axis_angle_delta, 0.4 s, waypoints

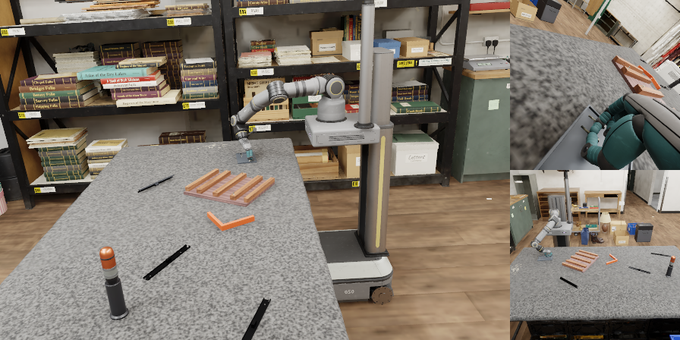R 463 -19 1, -11 4 -99, -18 98 6, 0, tips 15 33 90, 16 44 91, 5 37 58. Base. Camera 426 2032 743, 1 -93 -36, -100 1 -6

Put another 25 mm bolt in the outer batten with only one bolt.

position: 0.9 0.4 5.5; rotation: 0.06 -0.98 0.20 2.8; thumb: 0.0 0.1 -0.1; index: 0.0 -0.1 0.0; middle: 0.0 0.0 0.1
base: 0.0 0.0 0.0
